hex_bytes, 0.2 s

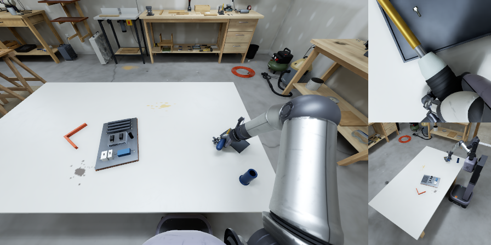R 174 603 398, -80 38 47, 25 92 -32, 0, tips 14 55 98, 17 61 105, 4 32 102, -10 44 100. Base. Head 0 50. Camera 1405, 0 76 65, 100 0 0

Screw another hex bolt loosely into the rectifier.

8287F57E383C80A7FFFFF800800800800800800800800800800800800800800800800800
